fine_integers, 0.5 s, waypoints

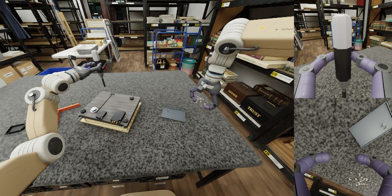R 464 -303 910, -1 3 -100, 86 50 1, 44, tips 0 -31 130, 0 30 131. L 718 240 1041, 90 -43 1, -43 -90 1, 25, tips 0 21 145, 0 -21 147. Base. Head -4 39. Camera 123 -11 1253, 77 -6 -63, -8 -100 0
46354,-30302,90996,-15550,-27097,-312,4375,0,-3057,13046,0,2977,13068,71829,23960,104107,19636,-4350,19801,2525,0,2089,14484,0,-2096,14652,0,0,0,-769,6820

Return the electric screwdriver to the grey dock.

46350,-30092,91072,-15545,-27110,-298,4419,0,-3055,13046,0,3030,13056,71820,24255,104109,19610,-4317,19799,1002,0,-825,13078,0,2400,11855,-6,10869,-21,-791,6827
